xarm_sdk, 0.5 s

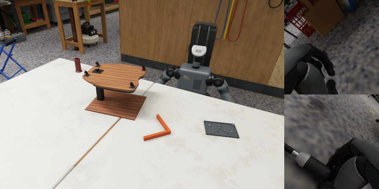R 489 -336 29, 0 0 -100, 31 95 0, 27, tips 17 23 124, 25 66 125, 6 67 124, -14 67 121. L 558 264 228, 0 0 -100, -96 26 0, 0, tips 17 -35 107, 25 -58 109, 6 -44 75, -13 -40 67. Base. Camera 1833 196 1406, -78 -32 -54, -39 92 2
right.set_servo_cartesian([489.1, -335.5, 29.0, -180.0, -0.2, 161.8])
right.set_gripper_position(241)
right.move_thumb(16.9, 22.9, 123.5)
right.move_index(25.3, 66.2, 124.7)
right.move_middle(5.6, 67.1, 124.3)
right.move_ring(-14.4, 66.9, 120.9)
left.set_servo_cartesian([558.2, 263.9, 228.5, -179.9, 0.0, -105.3])
left.set_gripper_position(0)
left.move_thumb(17.1, -35.0, 107.3)
left.move_index(24.9, -57.8, 108.6)
left.move_middle(5.6, -44.0, 74.6)
left.move_ring(-13.1, -40.4, 66.7)
base.move(0.0, 0.0, 0.0)

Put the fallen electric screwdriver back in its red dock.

right.set_servo_cartesian([490.8, -336.3, 97.4, -179.9, -0.1, 161.8])
right.set_gripper_position(108)
right.move_thumb(21.9, 60.9, 108.5)
right.move_index(23.3, 45.2, 117.3)
right.move_middle(5.6, 55.6, 120.3)
right.move_ring(-14.4, 61.6, 119.1)
left.set_servo_cartesian([558.1, 263.9, 228.8, -179.9, 0.0, -105.4])
left.move_thumb(17.1, -35.4, 107.3)
left.move_index(24.7, -57.2, 108.6)
left.move_middle(5.6, -44.1, 74.5)
left.move_ring(-13.2, -40.5, 66.5)
